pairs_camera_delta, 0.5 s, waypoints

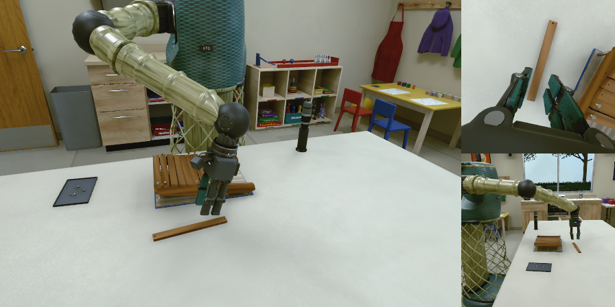R -58 132 733, -27 90 34, -38 -42 83, 34. Base. Camera 517, 2 -89 -45

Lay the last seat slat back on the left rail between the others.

position x=-20 y=+24 z=+3 rotation rx=+5.6 ry=+6.5 rz=-13.0 | base forward=+0 left=+0 turn_left=+0.0
